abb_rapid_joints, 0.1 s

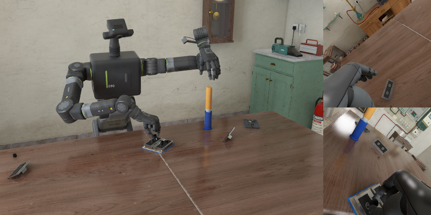R joints 74 16 -67 87 72 -54 -11, 534 99 46, 7 20 -98, 31 93 21, 3, tips 15 34 124, 16 60 125, 6 45 63, -10 43 56, -22 42 51. L joints 110 72 -60 102 82 -96 29, 484 395 312, 0 -1 -100, -100 -3 0, 96, tips 15 12 123, 21 -106 124, 4 -106 125, -13 -107 122, -28 -104 102. Torso joints 180. Base. Camera 1865 -276 671, -90 28 -33, 30 95 -2
T_ROB_R: MoveAbsJ [73.7,16.3,-66.7,86.9,72.3,-54.2,-11.3], vmax, fine, tool0;
T_ROB_R: g_MoveTo 3.1;
T_ROB_R: Set_thumb [14.8,34.3,124.0];
T_ROB_R: Set_index [15.6,60.0,125.0];
T_ROB_R: Set_middle [6.5,44.8,62.7];
T_ROB_R: Set_ring [-10.1,43.3,55.6];
T_ROB_R: Set_little [-21.9,41.9,50.7];
T_ROB_L: MoveAbsJ [109.9,71.7,-60.5,102.1,82.0,-95.9,29.3], vmax, fine, tool0;
T_ROB_L: g_MoveTo 96.0;
T_ROB_L: Set_thumb [15.1,12.0,123.1];
T_ROB_L: Set_index [21.1,-105.7,124.2];
T_ROB_L: Set_middle [4.0,-106.2,125.3];
T_ROB_L: Set_ring [-12.5,-106.9,121.5];
T_ROB_L: Set_little [-28.1,-104.4,102.2];
Set_torso [179.9];
Set_base [0.0,0.0,0.0];

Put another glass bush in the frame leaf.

T_ROB_R: MoveAbsJ [74.5,15.3,-67.2,85.6,72.5,-55.4,-10.9], vmax, fine, tool0;
T_ROB_R: g_MoveTo 0.0;
T_ROB_R: Set_thumb [16.0,44.7,121.0];
T_ROB_R: Set_index [17.4,49.1,122.0];
T_ROB_R: Set_middle [6.4,44.1,63.3];
T_ROB_R: Set_ring [-10.5,43.0,55.7];
T_ROB_R: Set_little [-21.1,41.1,51.5];
T_ROB_L: MoveAbsJ [109.9,71.8,-60.5,102.0,82.1,-95.9,29.2], vmax, fine, tool0;
Set_base [0.1,0.1,0.0];
